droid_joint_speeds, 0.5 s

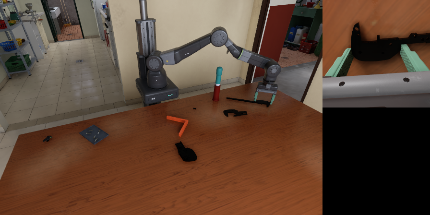R joints -59 74 35 0 71 101, 495 586 18, 0 0 -100, -67 -74 1, 85. Torso joints 420. Base. Camera 1305 -374 703, -80 25 -55, 33 94 -4

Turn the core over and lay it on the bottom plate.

[0.17, -0.28, 0.40, 0.00, -0.12, 0.01, 0.32, 0.000, 0.000, 0.000, 0.000]
